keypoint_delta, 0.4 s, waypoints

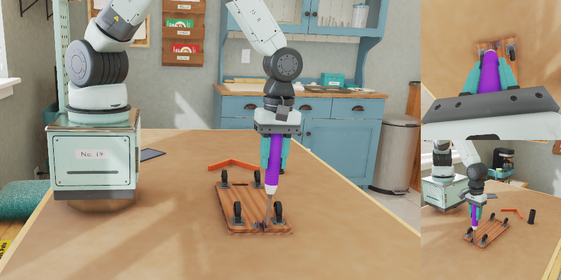R 156 271 832, -1 100 -1, -99 -1 -11, 32. Camera 453, 1 26 97, 100 -4 0

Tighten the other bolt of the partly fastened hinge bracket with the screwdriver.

R500505500469500496531500503
